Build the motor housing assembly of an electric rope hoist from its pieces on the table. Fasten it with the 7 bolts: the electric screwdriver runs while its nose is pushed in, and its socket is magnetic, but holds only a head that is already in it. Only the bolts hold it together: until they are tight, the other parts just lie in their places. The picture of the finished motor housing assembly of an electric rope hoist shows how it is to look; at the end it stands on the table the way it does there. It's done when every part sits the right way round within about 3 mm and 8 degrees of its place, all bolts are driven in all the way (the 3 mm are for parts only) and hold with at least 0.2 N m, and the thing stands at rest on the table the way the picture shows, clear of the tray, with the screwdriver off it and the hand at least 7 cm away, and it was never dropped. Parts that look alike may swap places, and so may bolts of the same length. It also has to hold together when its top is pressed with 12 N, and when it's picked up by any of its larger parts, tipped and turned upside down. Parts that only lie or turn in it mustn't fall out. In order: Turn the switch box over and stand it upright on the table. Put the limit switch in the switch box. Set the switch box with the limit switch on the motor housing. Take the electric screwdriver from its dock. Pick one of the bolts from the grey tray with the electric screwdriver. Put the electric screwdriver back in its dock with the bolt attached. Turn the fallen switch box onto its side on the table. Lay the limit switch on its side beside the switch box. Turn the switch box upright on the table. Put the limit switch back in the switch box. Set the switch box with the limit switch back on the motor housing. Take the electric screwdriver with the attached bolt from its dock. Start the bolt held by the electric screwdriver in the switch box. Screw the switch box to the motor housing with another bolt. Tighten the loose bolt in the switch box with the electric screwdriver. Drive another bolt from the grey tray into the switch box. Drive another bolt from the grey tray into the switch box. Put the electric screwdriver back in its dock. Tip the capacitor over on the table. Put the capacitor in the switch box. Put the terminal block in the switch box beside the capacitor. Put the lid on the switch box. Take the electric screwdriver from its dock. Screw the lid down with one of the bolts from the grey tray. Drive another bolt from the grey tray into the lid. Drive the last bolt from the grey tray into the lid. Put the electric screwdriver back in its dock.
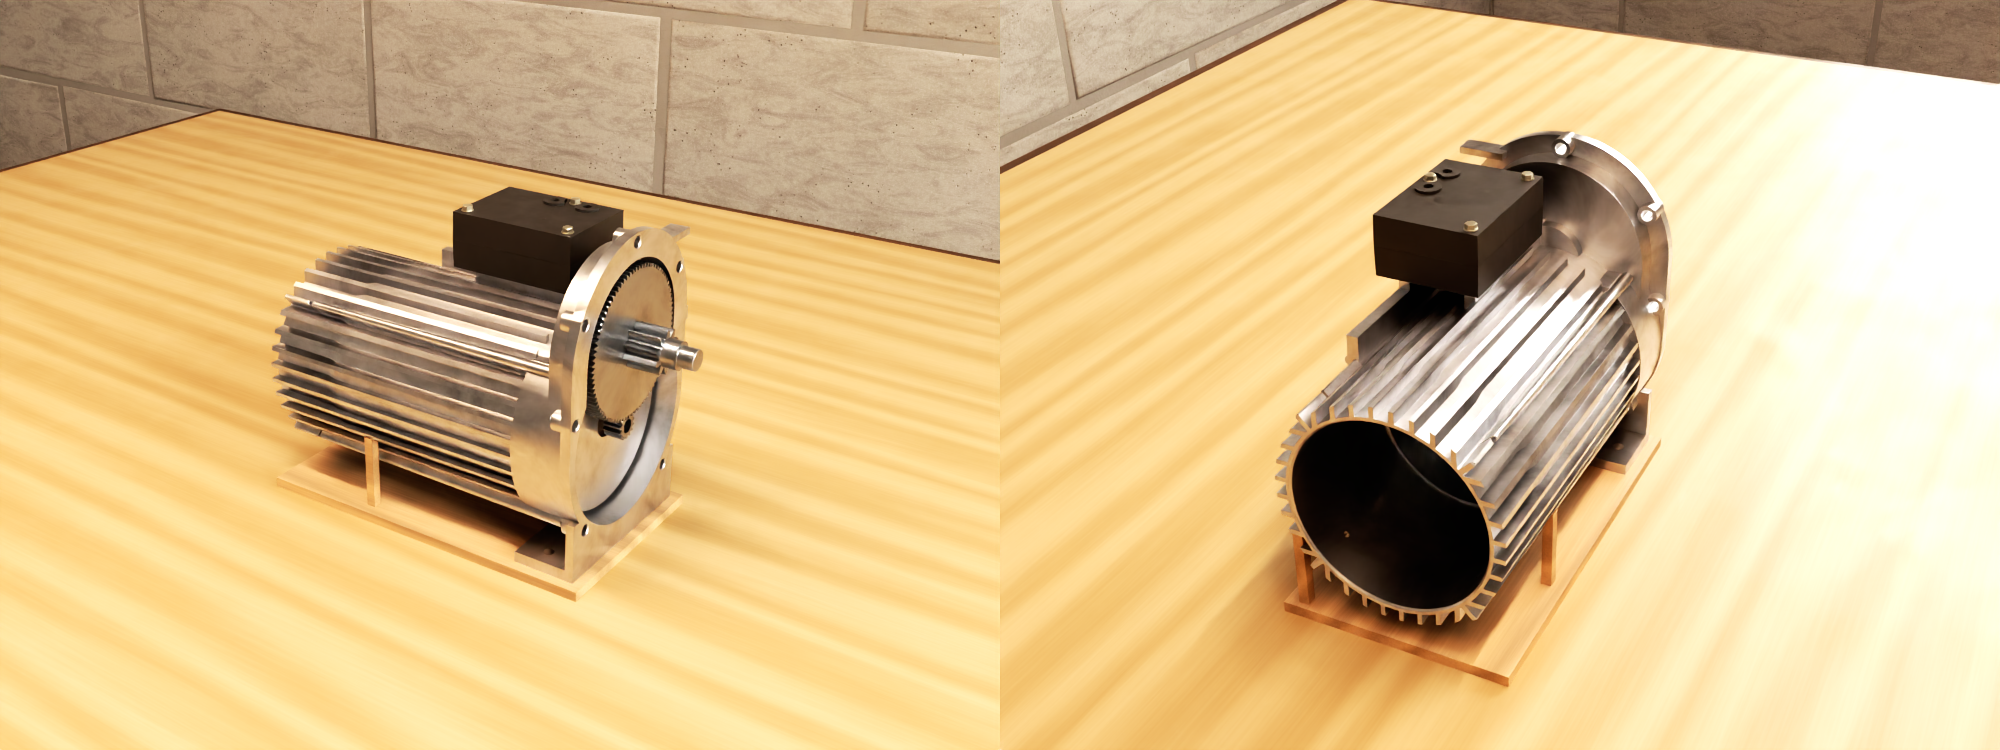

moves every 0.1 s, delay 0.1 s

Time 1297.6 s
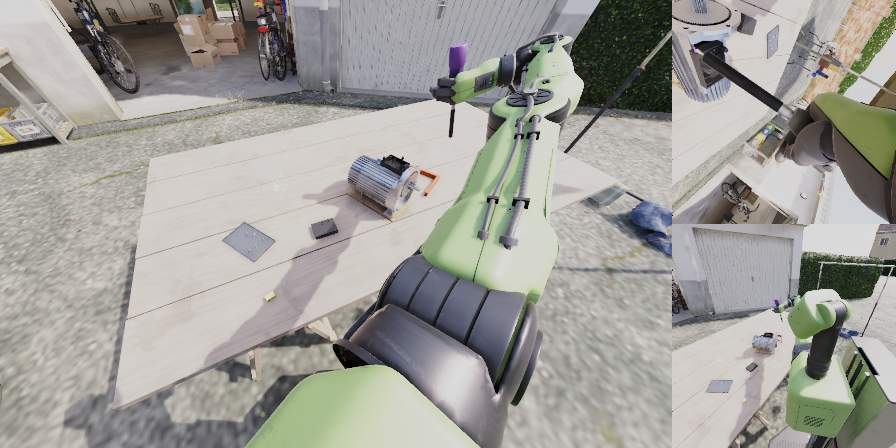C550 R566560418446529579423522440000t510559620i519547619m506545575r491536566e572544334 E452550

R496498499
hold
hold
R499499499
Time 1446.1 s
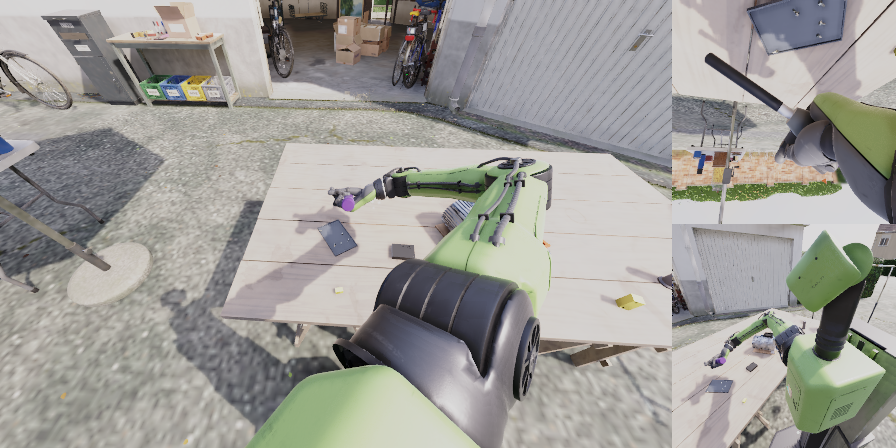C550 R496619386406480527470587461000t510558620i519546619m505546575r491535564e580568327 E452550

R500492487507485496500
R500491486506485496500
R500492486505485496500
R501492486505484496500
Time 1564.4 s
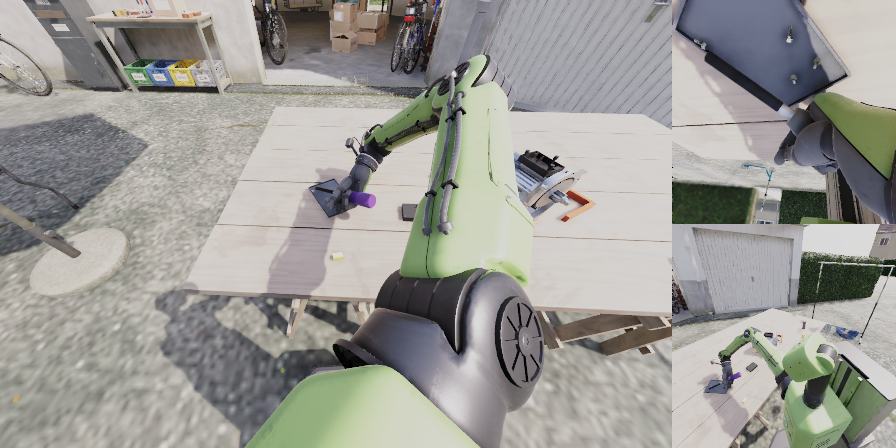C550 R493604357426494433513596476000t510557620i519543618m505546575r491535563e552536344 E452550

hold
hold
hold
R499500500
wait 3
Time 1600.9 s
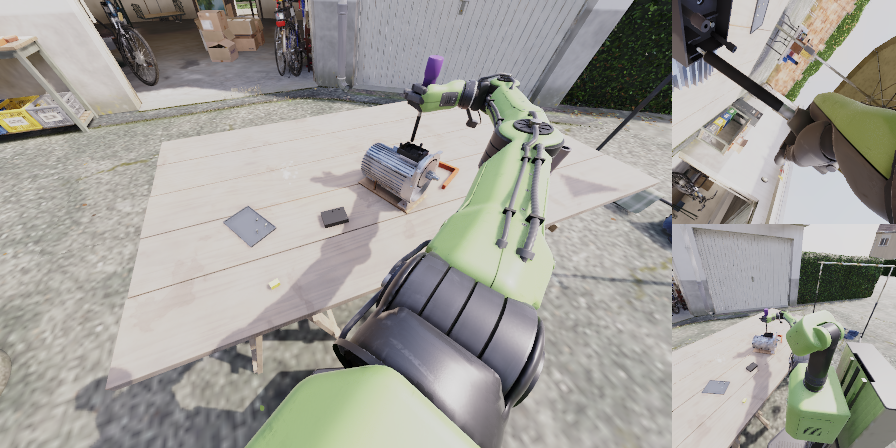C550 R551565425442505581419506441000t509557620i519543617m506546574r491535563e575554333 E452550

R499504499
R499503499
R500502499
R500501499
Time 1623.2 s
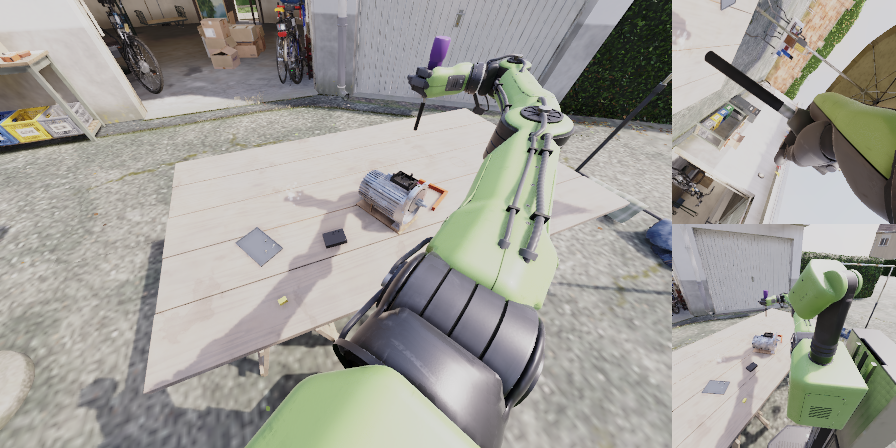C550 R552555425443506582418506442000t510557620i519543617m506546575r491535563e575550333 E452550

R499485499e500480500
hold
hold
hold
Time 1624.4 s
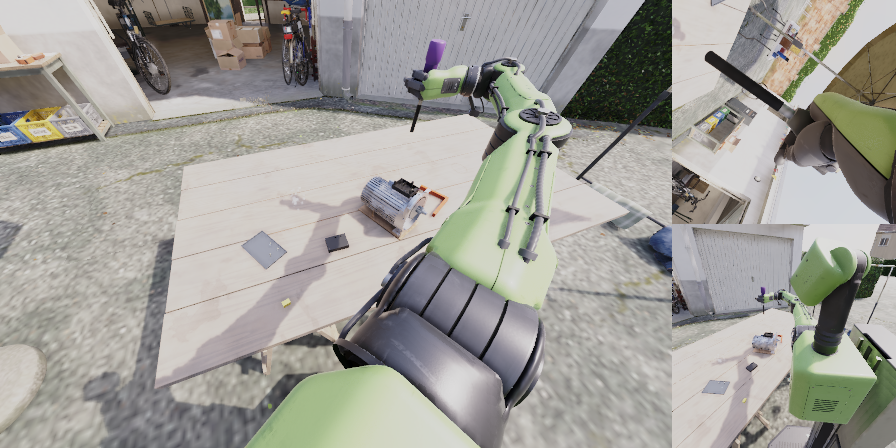C550 R549557426442506581419505441000t510557620i519543617m506546575r491535563e575550333 E452550

R478499500500498500500t512525486 B490500533
R479499500500498500500 B487500539
R481498499500498500500 B485499545
R482498498500498500500 B484499551
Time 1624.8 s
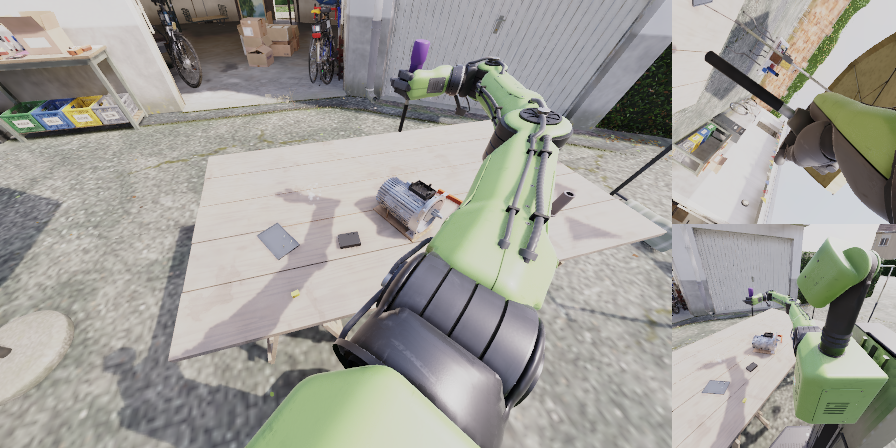C550 R540557426439505579421506439000t510557620i519543617m506546575r491535563e576549332 E452550

R482498498499498499500 B483499554
R483499498499498499500 B481499559
R485499498 B480499564
R485498497500499500500 B478499568
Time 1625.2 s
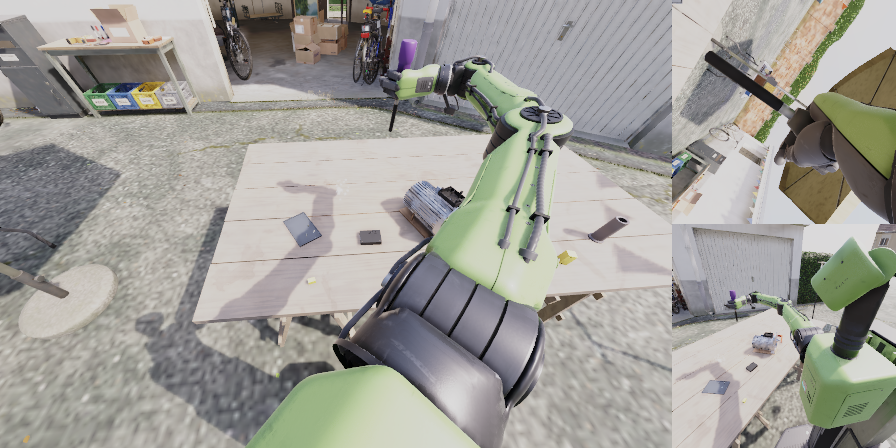C550 R532557426437506577423506436000t510557620i519543617m506546575r491535563e577549332 E452550

R485498497500499500500 B477498572
R487498497500499500500 B476498576
R489499497500499500500 B476498577
R492499498 B475498578
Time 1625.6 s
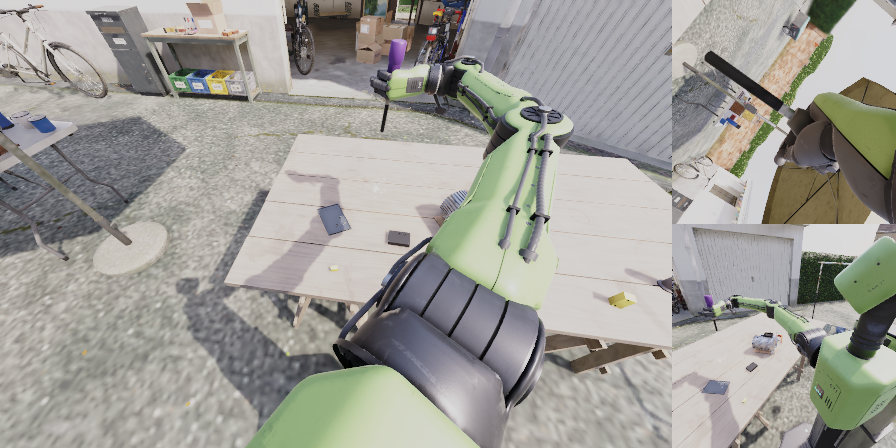C550 R526557425435505576424506435000t510557620i519543617m506546574r491535563e577549332 E452550

R494499498 B474498581
R494498497499499500500 B473498583
R494498497 B473498583
B474498583
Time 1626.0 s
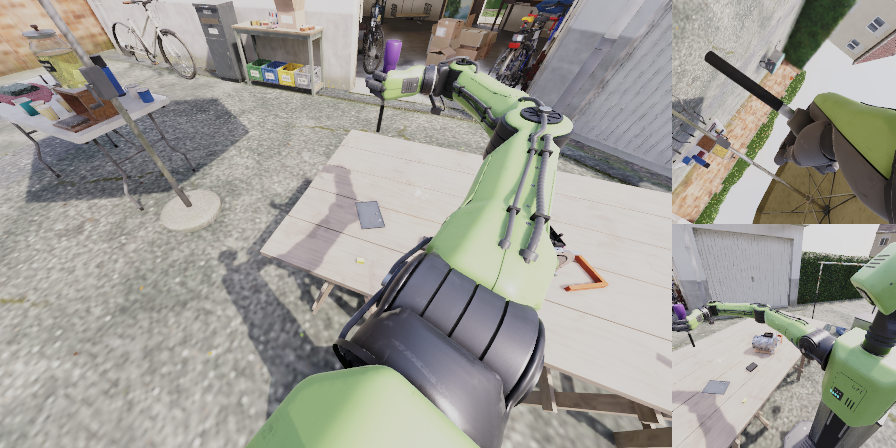C550 R523557425434505575425505434000t510557620i519543617m506546574r491535563e577549332 E452550

R499499499500500499500 B474498583
B474498581
R502499499 B474498580
R504498499 B475498578
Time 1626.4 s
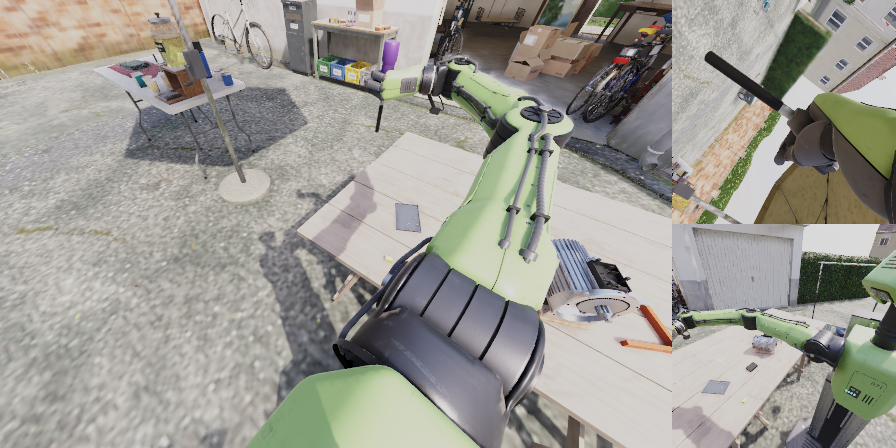C550 R522557425434505575425506434000t510557620i519543617m506546574r491535563e577549332 E452550

R505499500 B476498576
R506499501499501500500 B477498573
R507499501 B478498569
R510499500 B479498565
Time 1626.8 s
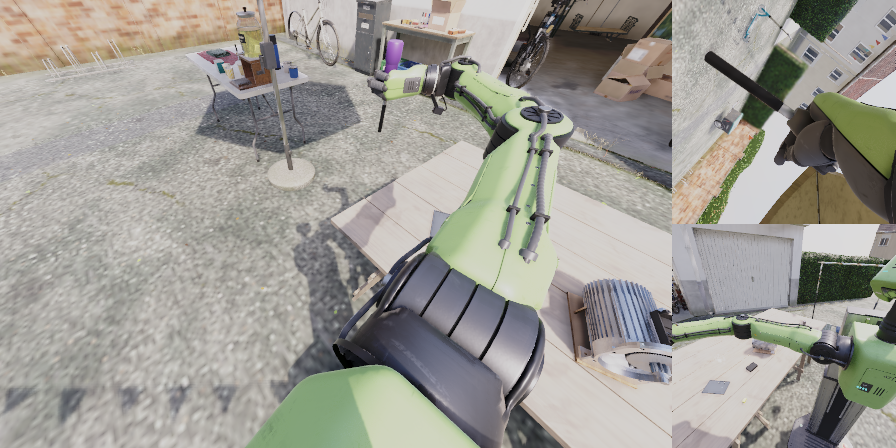C550 R525557425435505576425505435000t510557620i519543617m506546574r491535563e577549332 E452550

R512499500500501499500 B480498561
R513499501 B482498556
R514499501499502500500 B484499550
R515499501499502500500 B485499546
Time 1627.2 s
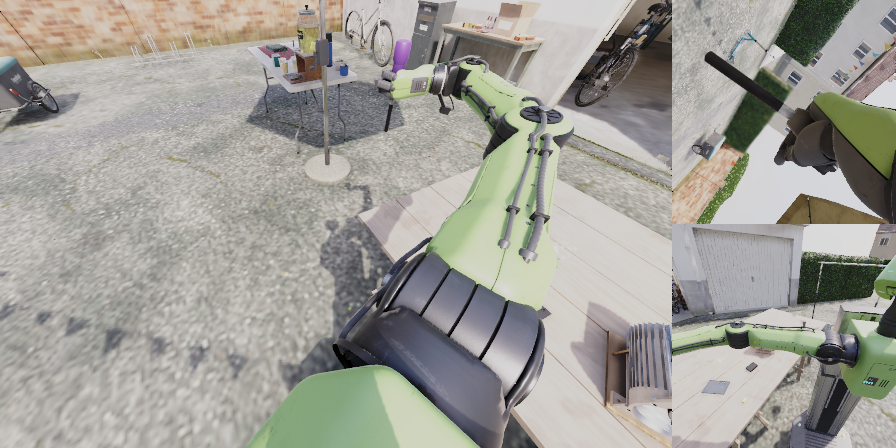C550 R530557426436505577424506436000t510557620i519543617m506546574r491535563e576549333 E452550

R516499500 B487499541
R515498499500502499500 B489499536
R516499500e500500500 B491499529
R518499500499502500500 B493499523
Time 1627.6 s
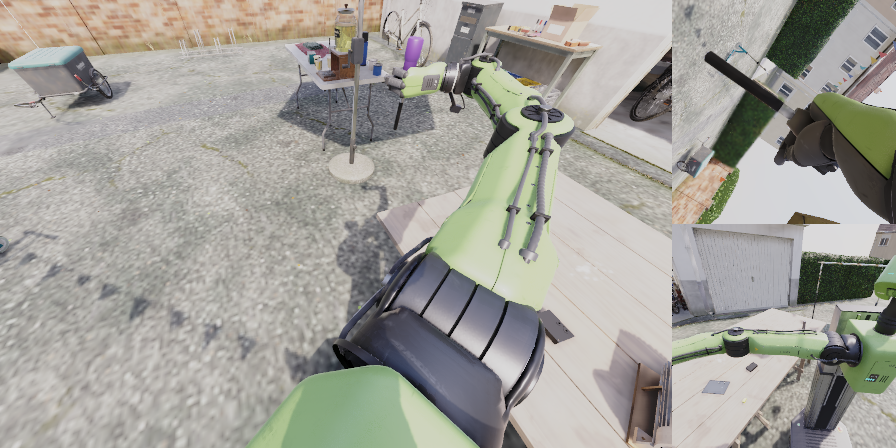C550 R537555426438506578422506438000t510557620i519543617m506546574r491535563e575548333 E452550

R520499499499502500500 B495499517
R520500498499502500500 B497499510
R520498498500502500500
R520499497500502500500 B497499497
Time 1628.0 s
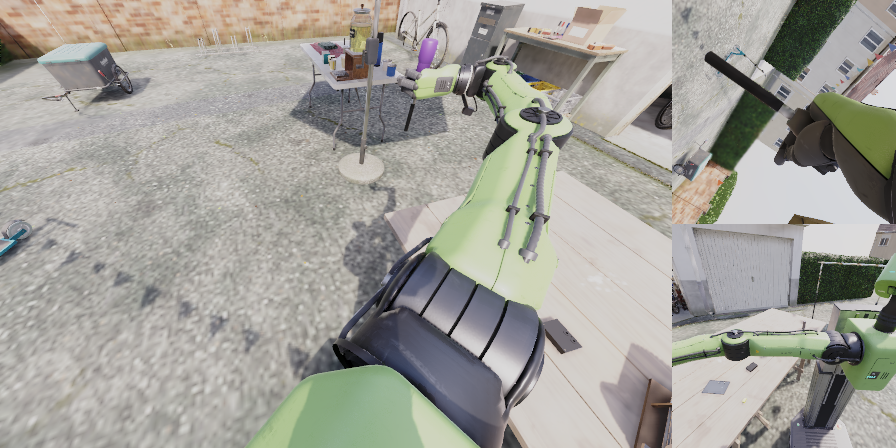C550 R546556426441506580420505440000t510557620i519543617m506546574r491535563e575549333 E452550

R520499497499502499500 B493499490
R523498495499503499500 B488499481
R528497492500503500500 B483500472
R529498491500504500500 B479500463
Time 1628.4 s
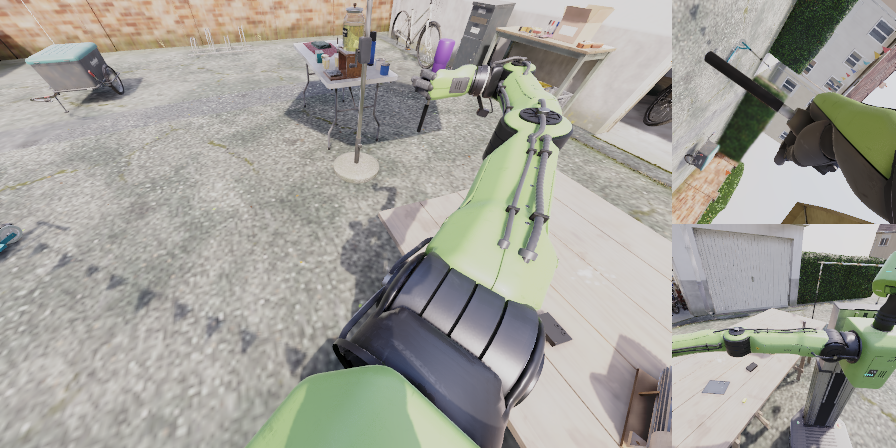C550 R556557425444506583418506444000t510557620i519543617m506546574r491535563e573549334 E452550

R528499491499504500500 B475500456
R525499492499504500500 B470501448
R523498491500504499500 B466502440
R524497489500504499500 B462502435
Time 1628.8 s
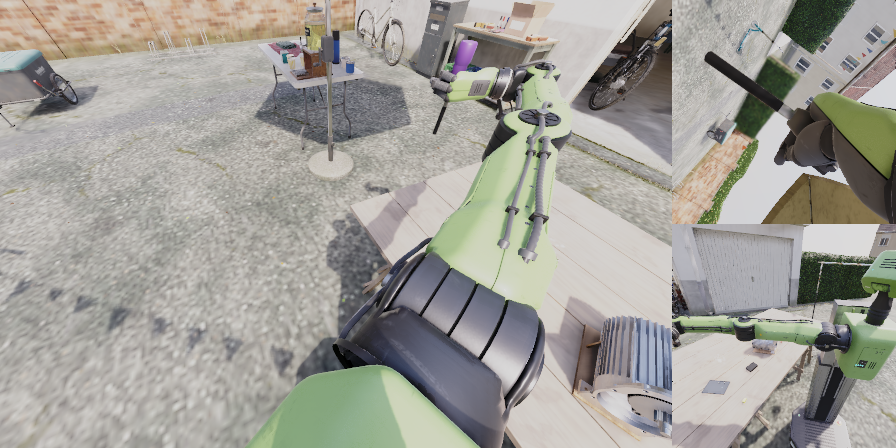C550 R568557422449506586414505449000t510557620i519543617m506546574r491535563e571550335 E452550

R520498490 B459503431
R514498492500503500500 B456503426
R513498493500503500500 B454504423
R511498493 B451504420
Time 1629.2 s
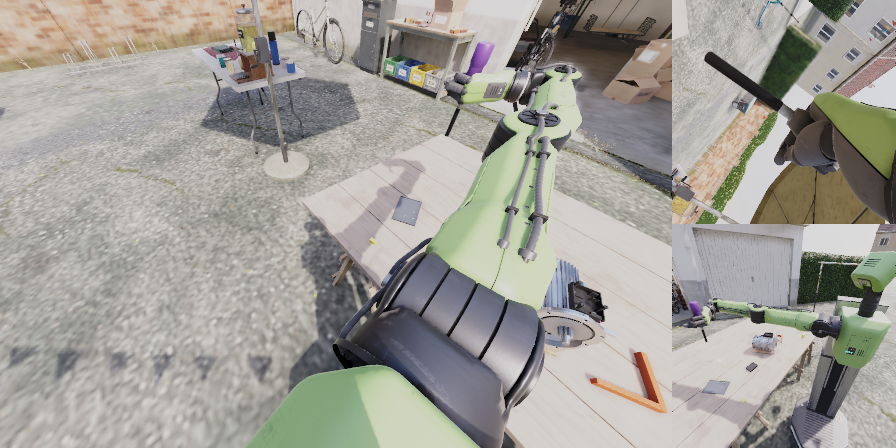C550 R576557419453505588412505453000t510557620i519543617m506547574r491535563e570550336 E452550

R510498493499502499500 B449505418
R507498494 B447505416
R505497495500501500500 B447506417
R501498497 B446506417
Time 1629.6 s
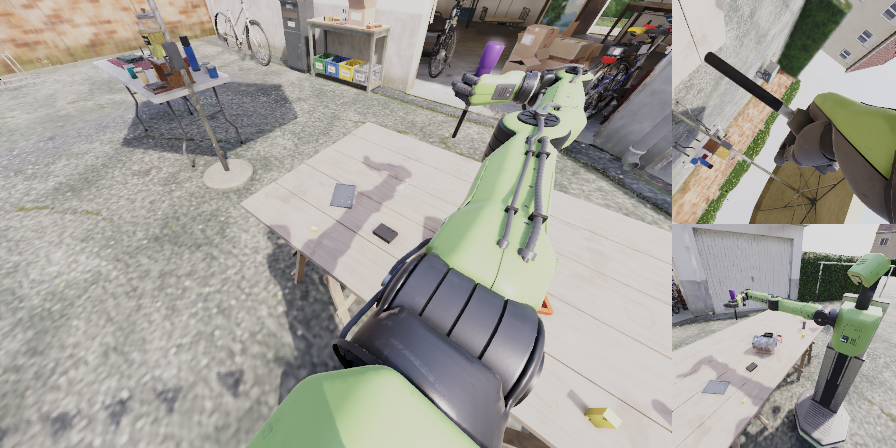C550 R580557417455506589411506455000t510557620i519543617m506547574r491535563e568550337 E452550

B445506418
R497498499 B446505420
R496497500 B447505421
R493498501 B447505422
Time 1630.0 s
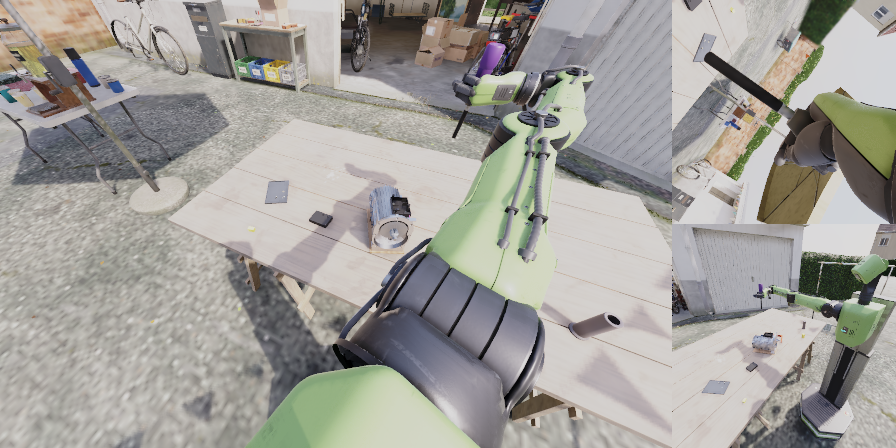C550 R580557417455505589411505455000t510557620i519543617m506547574r491535562e568551337 E452550

R494498500499499499500e500499500 B449505425
R494497501 B451505428
R491496502500499499500 B454504432
R487500502500498500500 B456504437
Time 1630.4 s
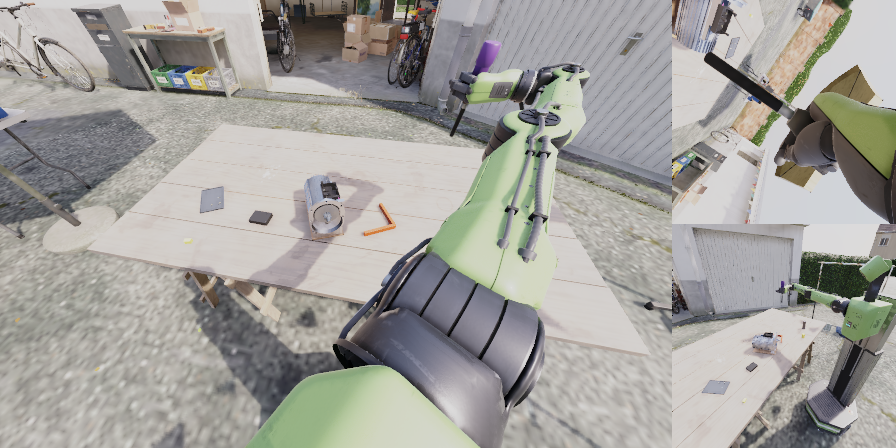C550 R578557418454506589411505454000t510557620i519543617m506547574r491535562e569550337 E452550

R486498504500498500500 B459504440
R487499504499498499500m500499497 B462503445
R486498504499498499500 B466503452
R481498506499497500500 B470503457
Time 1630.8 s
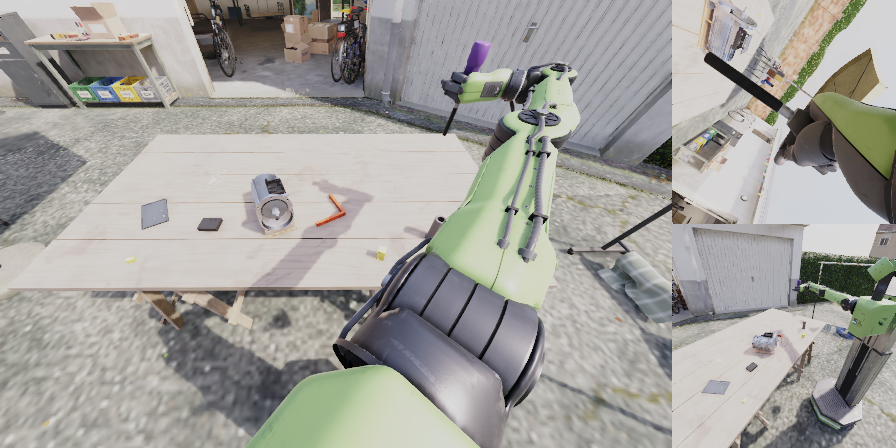C550 R573556420451506587413506451000t509557620i519543617m506547574r491535562e570550336 E452550

R479498506500497500500 B475502465
R477499506500497499500 B479502474
R474500507499497499500 B483502479
R477499506499497500500 B487502485
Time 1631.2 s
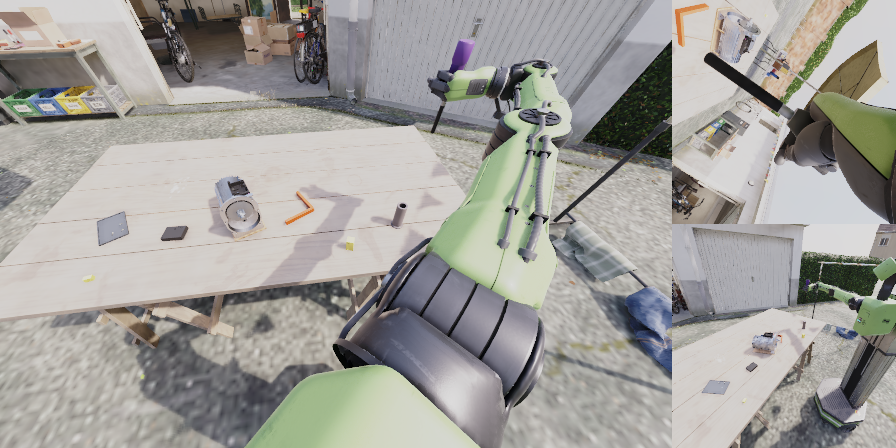C550 R564556423447506585416506447000t509557620i519543617m506547574r491535562e572550335 E452550

R479499504500497500500 B492501491
R479499504500497499500
R479499504499498499500
R485499503
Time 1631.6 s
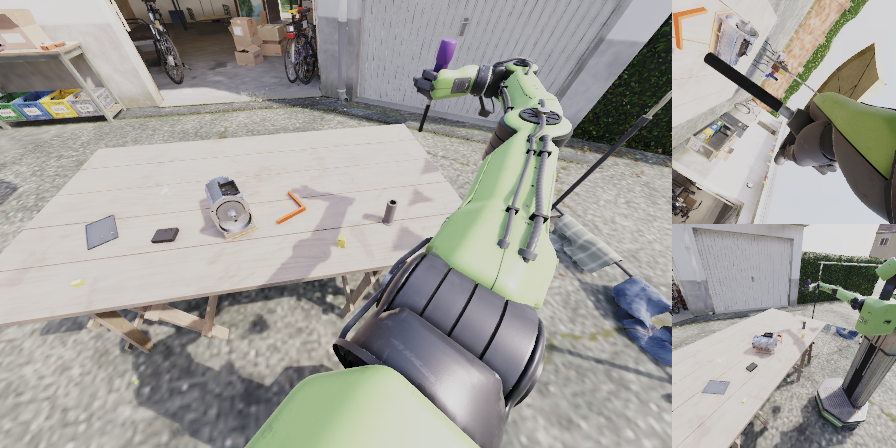C550 R555556425443506582418506443000t509557620i519543617m506547574r491535562e574550333 E452550

hold
R502498497500500500500
hold
R498499499
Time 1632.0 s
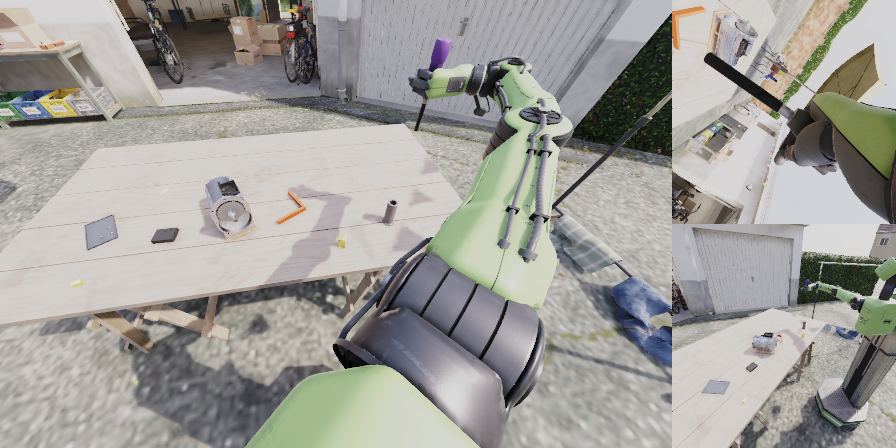C550 R553556425443506582418505443000t509557620i519543617m506547574r491535562e574549333 E452550

R496499500
R497499499
R498499499
R500499499
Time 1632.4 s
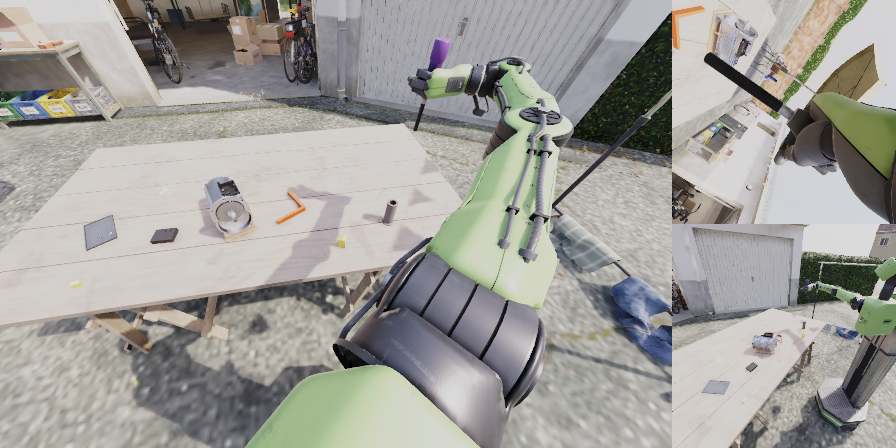C550 R552556425443506582418505442000t509557620i519543617m506547574r491535562e575549333 E452550

hold
hold
hold
hold
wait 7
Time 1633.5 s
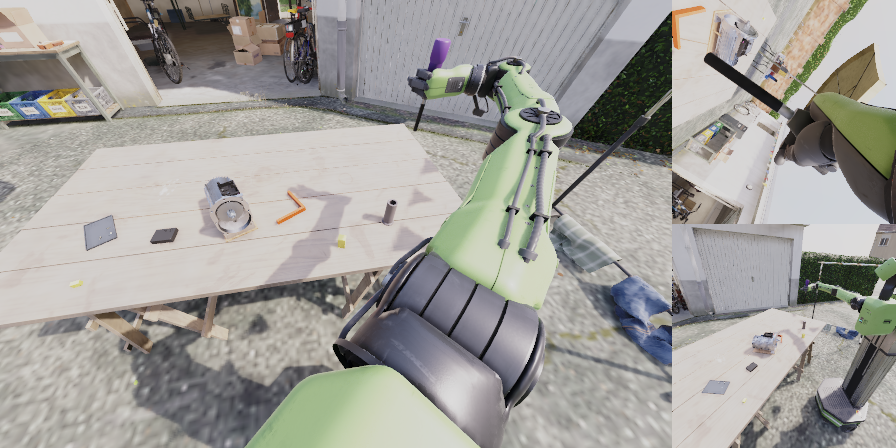C550 R552556425443506582418505443000t509557620i519543617m506547574r491535562e575549333 E452550

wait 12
R500495499
R500488499e500489500
R499483498e500483500
R499484498
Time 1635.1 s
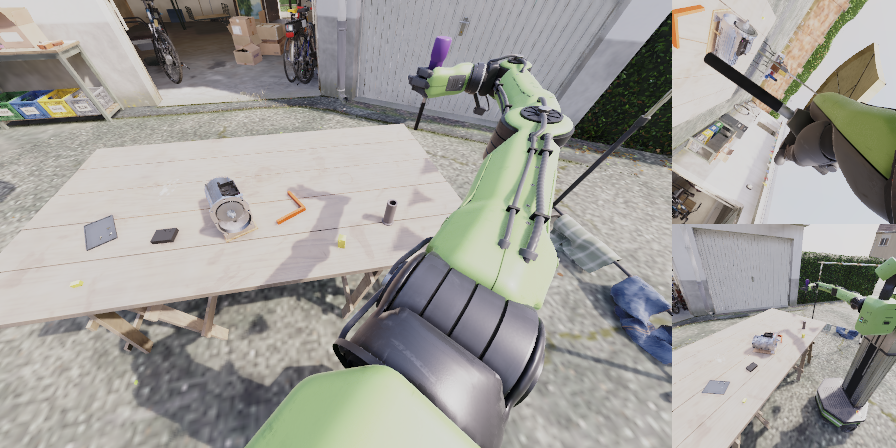C550 R552556425443506582418505443000t509557620i519543617m506547574r491535562e575549333 E452550

hold
hold
hold
hold
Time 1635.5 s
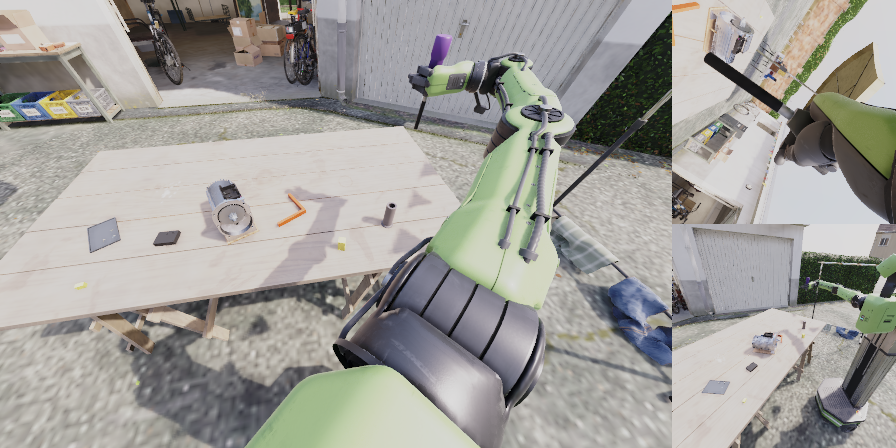C550 R552555425443506582418506443000t509557620i519543617m506547574r491535562e575548333 E452550

hold
hold
hold
R499505499i502489493
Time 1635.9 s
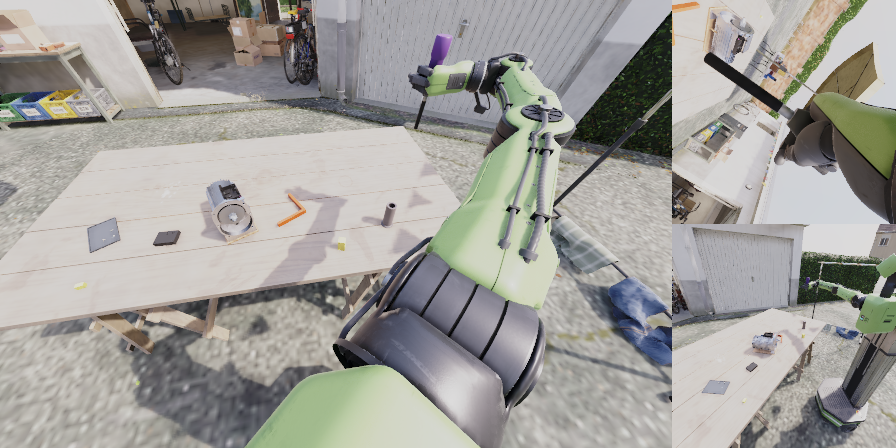C550 R552554425443506582418506443000t509557620i519543617m506547574r491535562e575548333 E452550

R498515499499499499500
R497528498
R495538497499498499500i502490494
R494544495
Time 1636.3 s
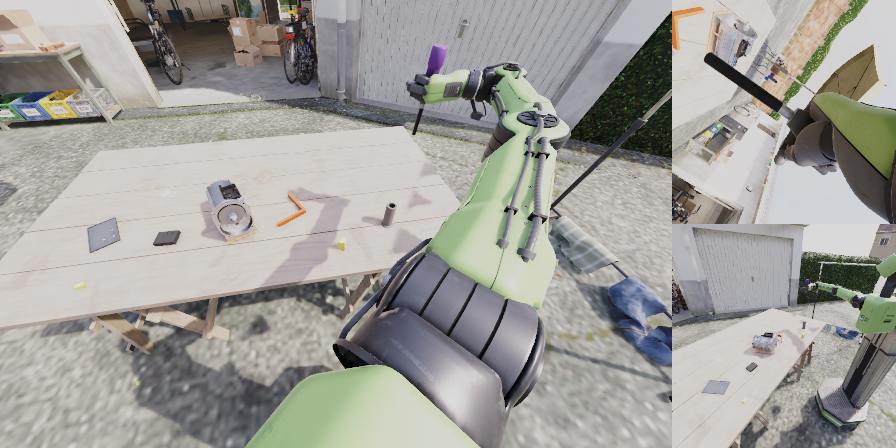C550 R552561425442506581419506442000t509557620i519543617m506547574r491535562e575552333 E452550

R494545493500498499500
R494545491500498499500
R494545489499498499500t513525486
R494545488
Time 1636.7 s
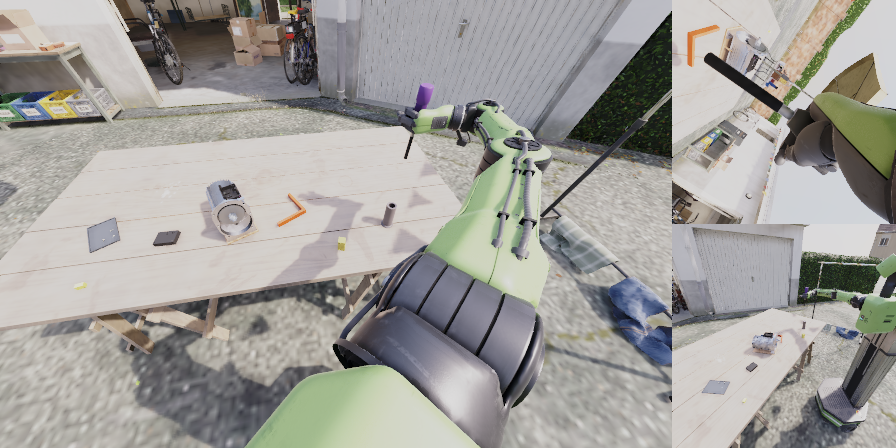C550 R549582423440506579421506439000t509557620i519543617m506547574r491535562e575562332 E452550

R495545487499499499500
R496544485500499499500
R496542483500499500500
R496536484499499500500
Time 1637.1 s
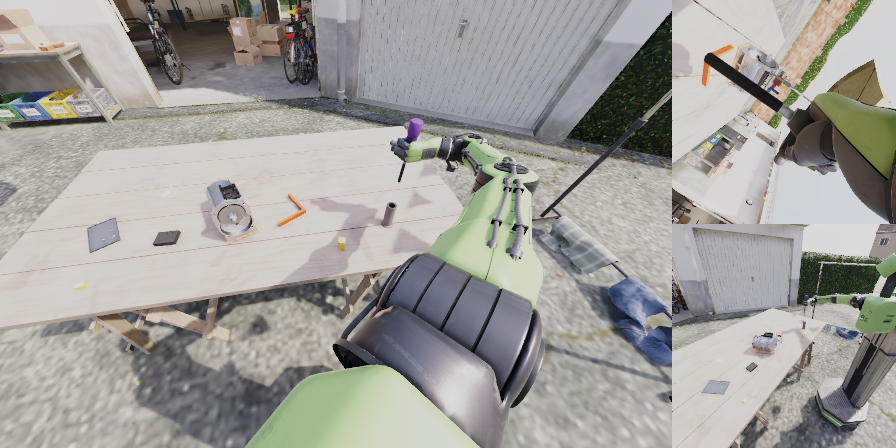C550 R547602417438506578422507438000t509557620i519543617m506547574r491535562e576573329 E452550

R497528486
R498518490
R499507495
hold
